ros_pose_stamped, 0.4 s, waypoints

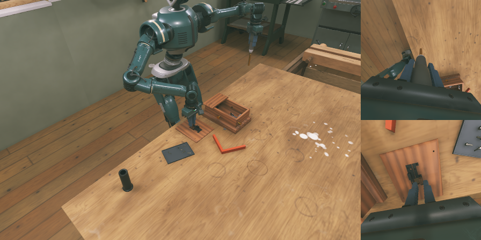R 405 -292 51, 0 0 -100, -2 -100 0, 15. L 370 330 305, 0 0 -100, 87 -49 0, 35. Base. Camera 1068 -1014 905, -55 53 -65, 72 70 -5
right_pose: {position: {x: 0.4050, y: -0.2923, z: 0.0507}, orientation: {x: -1.000, y: 0.011, z: 0.002, w: 0.002}}
right_gripper: {position: 0.0149}
left_pose: {position: {x: 0.3696, y: 0.3296, z: 0.3048}, orientation: {x: -0.863, y: -0.505, z: 0.002, w: 0.001}}
left_gripper: {position: 0.0353}
base: {forward: 0.0000, left: 0.0000, turn_left: 0.000}

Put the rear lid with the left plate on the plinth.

right_pose: {position: {x: 0.4046, y: -0.2921, z: 0.0257}, orientation: {x: -1.000, y: 0.010, z: 0.001, w: 0.002}}
left_pose: {position: {x: 0.3693, y: 0.3295, z: 0.3059}, orientation: {x: -0.863, y: -0.506, z: 0.002, w: 0.001}}
left_gripper: {position: 0.0003}
base: {forward: 0.0000, left: -0.0001, turn_left: 0.000}
